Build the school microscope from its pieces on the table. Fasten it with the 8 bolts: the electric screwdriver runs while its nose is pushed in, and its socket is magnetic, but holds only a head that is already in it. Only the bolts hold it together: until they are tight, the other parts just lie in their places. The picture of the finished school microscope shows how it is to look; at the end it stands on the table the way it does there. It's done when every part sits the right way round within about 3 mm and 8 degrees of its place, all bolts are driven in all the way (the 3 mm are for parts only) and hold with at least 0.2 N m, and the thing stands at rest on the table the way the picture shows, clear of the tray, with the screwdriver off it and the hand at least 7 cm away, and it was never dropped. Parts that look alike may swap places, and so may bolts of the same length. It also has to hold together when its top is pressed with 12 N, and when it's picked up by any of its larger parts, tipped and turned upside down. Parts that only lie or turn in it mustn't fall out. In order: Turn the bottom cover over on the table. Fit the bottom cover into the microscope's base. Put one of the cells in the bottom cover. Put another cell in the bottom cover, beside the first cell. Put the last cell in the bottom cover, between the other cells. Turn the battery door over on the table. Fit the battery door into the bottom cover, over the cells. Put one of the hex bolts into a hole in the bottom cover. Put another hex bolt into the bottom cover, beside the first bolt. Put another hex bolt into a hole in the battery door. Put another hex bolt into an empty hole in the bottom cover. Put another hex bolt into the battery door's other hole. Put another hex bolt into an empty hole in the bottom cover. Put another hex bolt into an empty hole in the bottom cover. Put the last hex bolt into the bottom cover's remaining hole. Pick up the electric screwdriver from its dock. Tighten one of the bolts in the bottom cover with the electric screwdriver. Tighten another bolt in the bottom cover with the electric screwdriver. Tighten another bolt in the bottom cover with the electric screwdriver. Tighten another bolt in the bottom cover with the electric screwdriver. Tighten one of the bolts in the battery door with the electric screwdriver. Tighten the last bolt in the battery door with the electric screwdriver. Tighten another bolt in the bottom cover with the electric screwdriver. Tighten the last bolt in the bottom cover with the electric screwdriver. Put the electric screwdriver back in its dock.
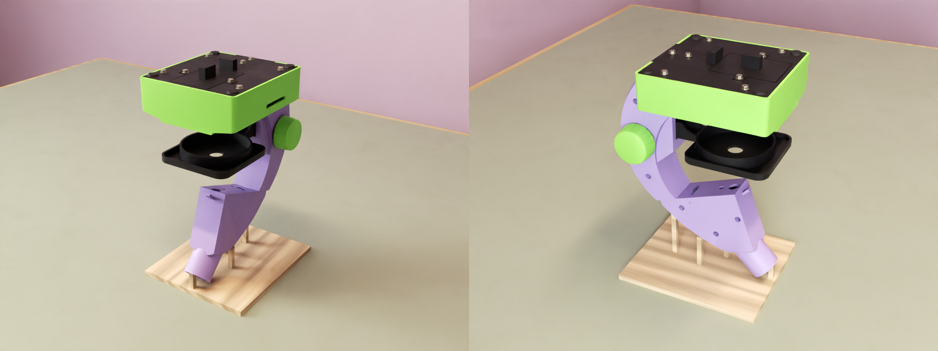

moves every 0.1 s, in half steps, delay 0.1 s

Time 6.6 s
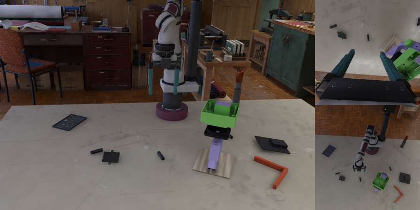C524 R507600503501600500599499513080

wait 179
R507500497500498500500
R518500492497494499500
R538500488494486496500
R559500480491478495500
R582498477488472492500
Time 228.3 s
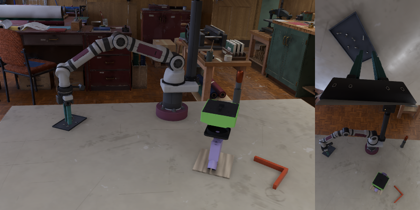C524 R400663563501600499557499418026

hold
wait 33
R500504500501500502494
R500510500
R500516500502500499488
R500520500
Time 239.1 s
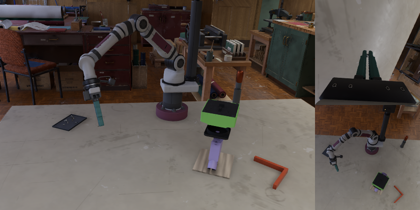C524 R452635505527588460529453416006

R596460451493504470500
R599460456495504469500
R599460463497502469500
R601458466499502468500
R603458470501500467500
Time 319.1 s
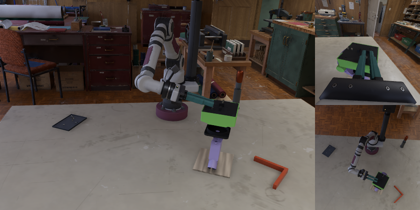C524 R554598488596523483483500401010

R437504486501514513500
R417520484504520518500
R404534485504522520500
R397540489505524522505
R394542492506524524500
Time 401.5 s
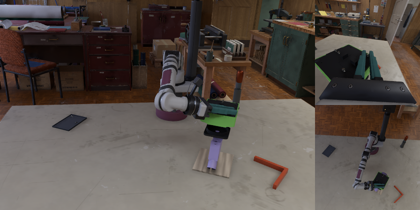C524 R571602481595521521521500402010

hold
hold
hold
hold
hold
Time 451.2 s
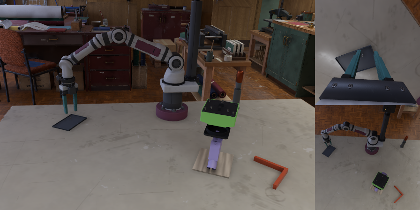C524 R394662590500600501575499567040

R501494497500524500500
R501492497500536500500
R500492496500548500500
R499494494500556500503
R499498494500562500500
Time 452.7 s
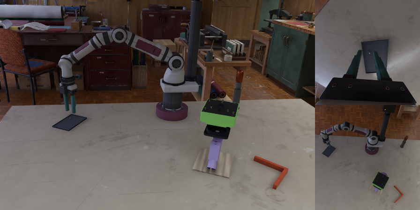C524 R395660587500600499580499441036

R500500496500562500500
R500500496500562500500
R502500495500564500497
R501500493500564500500
R501500493500564500506
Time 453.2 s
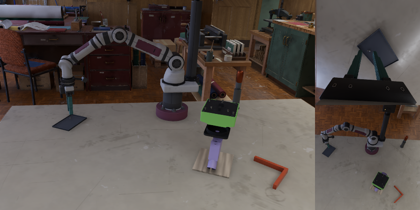C524 R396661586499600499537500407033

R502502495499562498500
R502502495499562498500
R500502496500562500500
R500500496500562500500
R502500495498562501500
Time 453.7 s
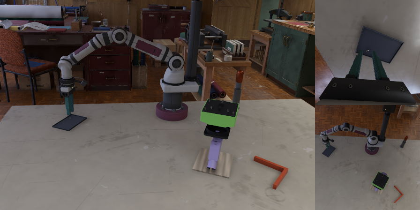C524 R397661584499600500482500402029

R501500493498564501497
R499502494500564500507
R500504496500562500500
R500506496500556500500
R500508496500550500500
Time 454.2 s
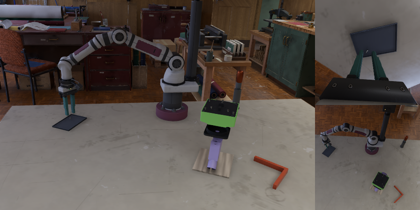C524 R397661582499600500432499427026

R501508497500538500500
R501506497500526500500
R501504497500514500500
R500502500500506500500
hold
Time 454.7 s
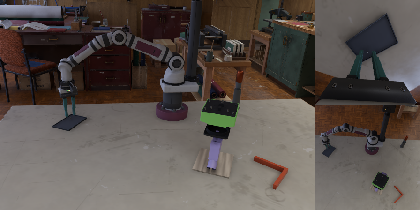C524 R397663581499600500413499450026

R500500500
hold
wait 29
R500502500500500500493
R500508500500498500500
R500514500500496500488
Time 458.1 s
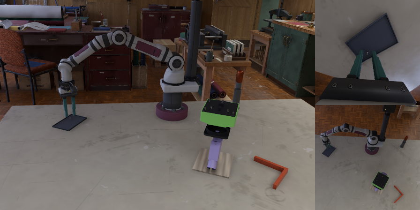C524 R397663581499600500413499451022

R501520502500494500500
R501522502500494500500
R500518500
R500512500
hold
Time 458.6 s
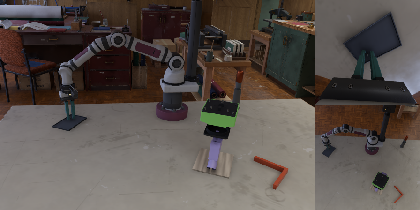C524 R397668581499600500415499448014

hold
hold
R500502500500500500486
hold
hold
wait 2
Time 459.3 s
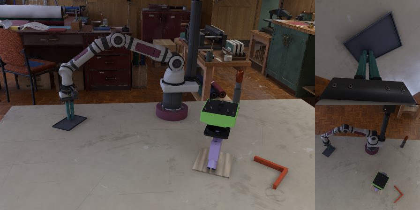C524 R397668581499600500415499448006

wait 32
R500498500
R500492500
R501482493500496500500
R504472485501490502500
R508466468504478505500
R514462452505466507500
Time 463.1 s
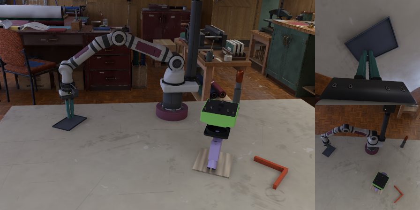C524 R398664579497600500418498444006

R519464435508454508500
R524466421508446509500
R530470415509440511500
R535472415511440510500
R537474416511440510500
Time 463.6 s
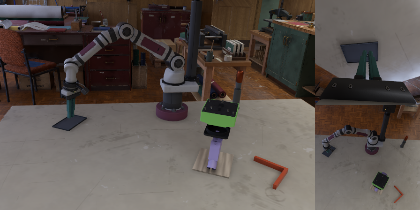C524 R404656561487599505451498413006

R540472417511440510500
R543470418511440510500
R546470421513440510500
R549470424513440510500
R552470425514440511500
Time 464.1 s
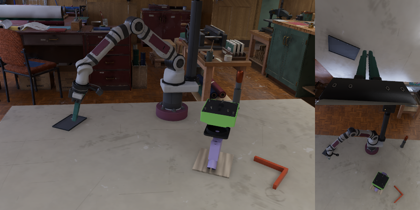C524 R414648540474596506502507400006

R555470426516440511500
R555472427516442512500
R559470430516442512500
R562470433516442512500
R566468436516442512500
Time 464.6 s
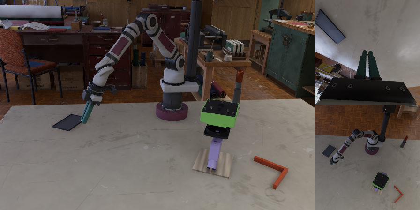C524 R428640522460592502550523417006

R567470438517442514500
R569470439518442516500
R571470443518442516500
R572470446518442516500
R575468447521444517500
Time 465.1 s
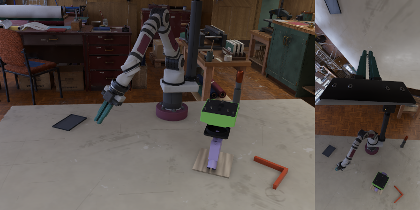C524 R445632507449585493579544457006

R577468451521444519500
R579468452520444520500
R582470457520444520500
R583470461520446522500
R587470464521446523500
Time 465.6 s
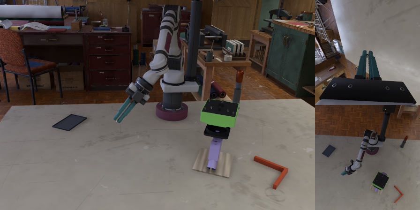C524 R465623494440578480578562507006

R588468466520446526500
R589468469520448526500
R590468471520448526500
R592468475519448529500
R593468479520448531500
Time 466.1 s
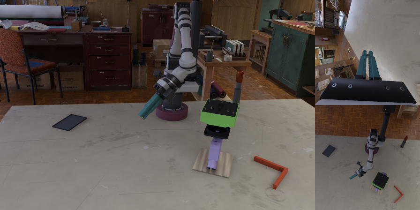C524 R488614485436568464548572550006

R593466483518450531500
R594466485519450533500
R595466489517452534500
R596466495518452536500
R598466498516452537500
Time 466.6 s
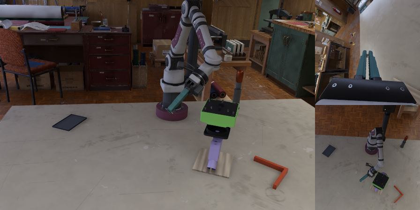C524 R513605481437555445498569572006

R598466500515454539500
R596468506514456542500
R596468510514456542500
R597468516512456543500
R598470518510456543500
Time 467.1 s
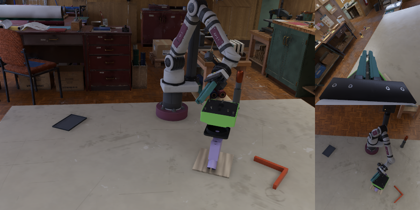C524 R539595482445542428447549569006

R597478523508458547500
R597488527506460548500
R592502531505462546500
R585514530503466542500
R569522527503472536500
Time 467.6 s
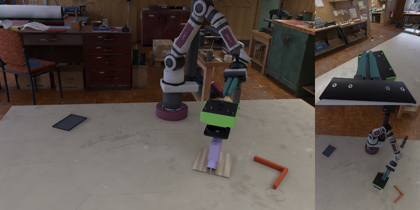C524 R565592489460527412412516545006

R551526521501480528500
R530524513501488517500
R514518507501494506500
R503510503
R500504500
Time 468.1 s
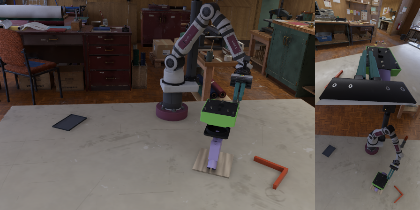C524 R575597493467521408406500533006

hold
hold
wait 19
R499504503
R497506503
R498508505501500502500
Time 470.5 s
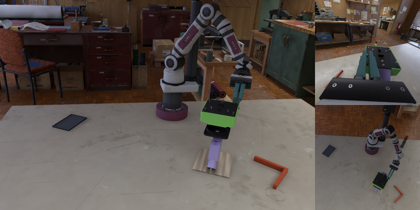C524 R574598493467521408406500533006

R498508505
R497508503
R498508501
R498508501
R500508500
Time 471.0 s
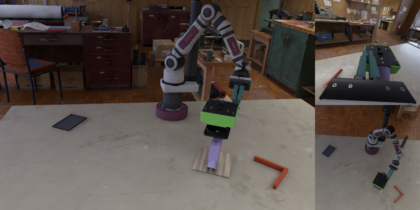C524 R574600494467521408406500533006

R500508500
R500508500
R500500500
hold
hold
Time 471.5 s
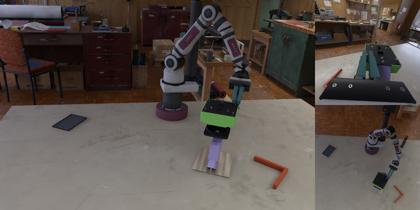C524 R574600494467521408406499533006

hold
hold
hold
hold
hold
R498502501
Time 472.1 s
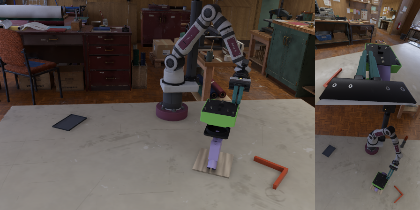C524 R574600494467521408406500533006

R496502502
hold
R499502498
hold
R502502499
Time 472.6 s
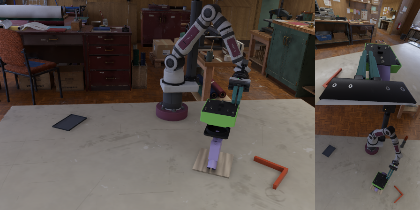C524 R573601494467521408406500533006

hold
R503500501
R501500502
R502502504
hold
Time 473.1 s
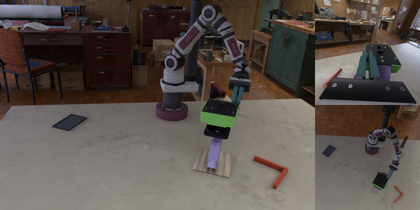C524 R574601494467521408406499533006

R499502503
R498502501
hold
hold
R499500498
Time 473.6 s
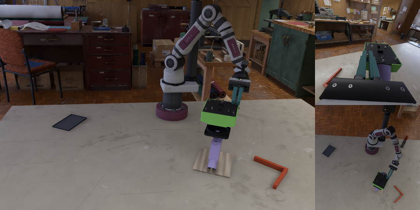C524 R574601495467521408406500533006

hold
hold
hold
hold
hold
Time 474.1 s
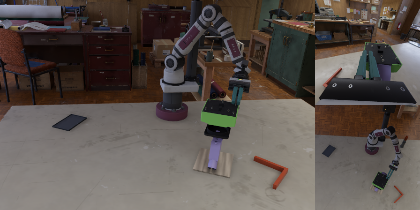C524 R574601494467521408406500533006

R500500500500500500514
R500500500500500500504
hold
hold
hold
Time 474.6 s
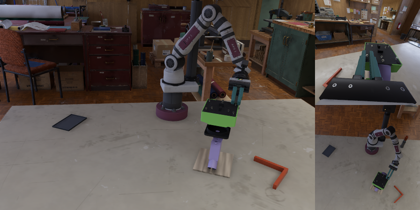C524 R574601494467521408406500533010

hold
hold
hold
hold
hold
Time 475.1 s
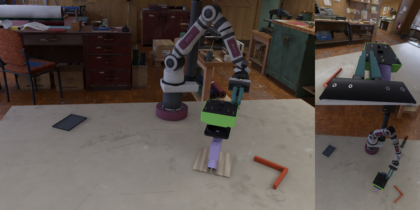C524 R574601494467521408406500533010

hold
hold
hold
hold
hold
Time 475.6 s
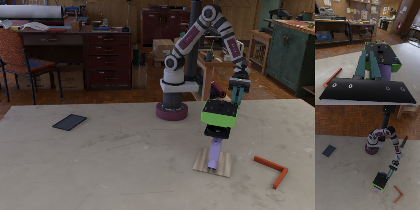C524 R574601494467521408406500533010

hold
hold
hold
hold
hold
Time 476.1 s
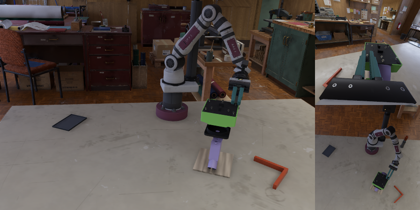C524 R574601494467521408406500533010

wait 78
R500498500
R500494500
R500486500
R502478504501502497500
R506474513502506495500
R512476527501514488500
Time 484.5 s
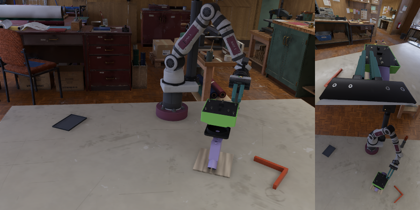C524 R574598495467522408406501534010

R521484548503522481504
R532498567506532473500
R539510579508540468505
R542518586509546466500
R544522590511550465505
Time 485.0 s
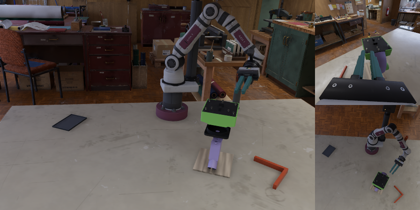C524 R580597510451534420419517557015

R542524591509552466500
R540524592510552467506
R538526590509554470500
R535524589509556472506
R534524592510556474500
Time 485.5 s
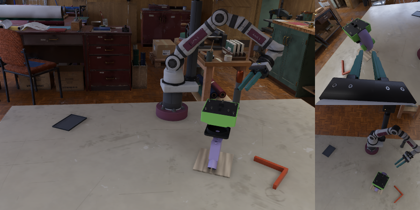C524 R589603534434556450460530587032

R533524590509556476505
R531522591510558478500
R530520592511560480506
R530520592512562484500
R529520590513560485505
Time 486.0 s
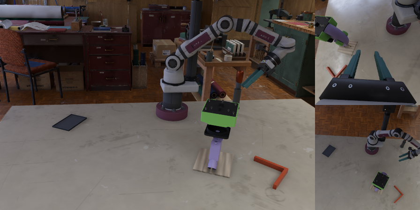C524 R597609559432572489512525596043

R527520591514560487500
R525518592516562491506
R525516592519562494500
R526516593520562496506
R526514593521562497500
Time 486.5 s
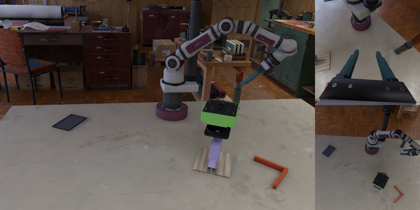C524 R604614583444576532560511579060

R526514593524560500506
R525512592525560502500
R525510592528558503503
R527510591528556505500
R526510585529552507500
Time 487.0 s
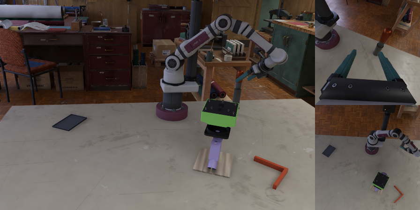C524 R611617608468565569591500542069

R523508573527546508500
R519506557522536506500
R515504539515524504500
R510502524510516502504
R504502509
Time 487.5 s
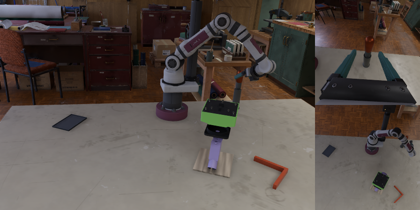C524 R616618624490549587599500512069

hold
R500500500501500502497
R500500500
hold
hold
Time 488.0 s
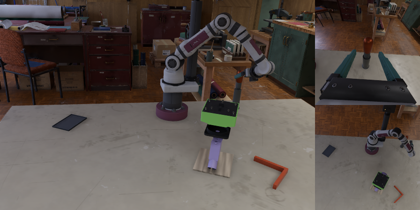C524 R617618625491547588600500510070

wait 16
R499500503499500498503
R500504509
R498510516500500500492
R500516529
R497520538500500500483
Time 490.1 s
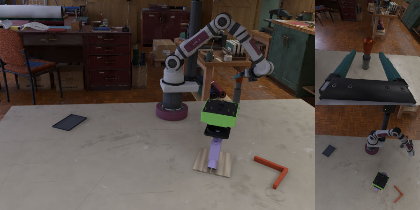C524 R616619627491548588599500510071

R496522545
R497522543499500498495
R496520537
R497516528
R496510517
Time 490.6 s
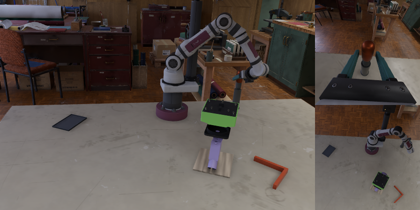C524 R616625638491548587599499510051

R500504509
R500502504
R501500502500500500503
R500500500
R499500498500500500460
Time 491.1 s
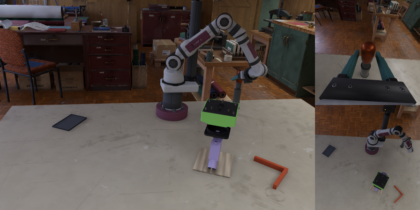C524 R615626640491548587599499510051

R499500498500500500460
R500500500500500500460
R500500500500500500466
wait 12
R500498500
R500494500
R500482500
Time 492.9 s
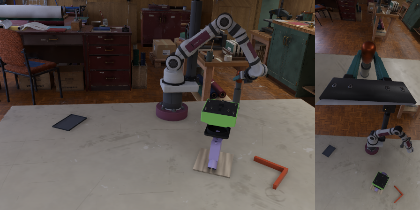C524 R615626639491548587599499510035

R500468500
R500454500
R500438500
R501424502
R501414502
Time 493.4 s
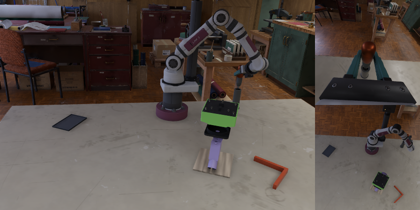C524 R615617639492548587599499510035

R497410499
R493410494
R484414489
R476418480
R469428474
